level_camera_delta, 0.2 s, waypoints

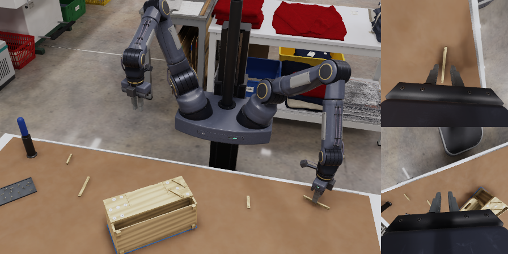R -199 874 1242, 0 100 0, 89 0 -45, 17. L 539 1150 1017, 0 100 1, 59 0 81, 30. Base. Camera 1186, 1 62 79, 100 -2 0

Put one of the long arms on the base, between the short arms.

R500500500 L499505499
